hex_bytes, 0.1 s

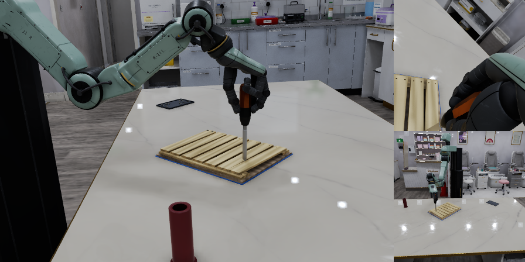R 112 270 996, -1 100 0, 96 1 28, 19, tips 19 37 148, 31 72 149, 8 77 149, -14 51 67. Base. Camera 445, -2 32 95, 100 5 0

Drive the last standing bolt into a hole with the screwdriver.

800800800800800800F6D800800800800800800800800800800800800800800800
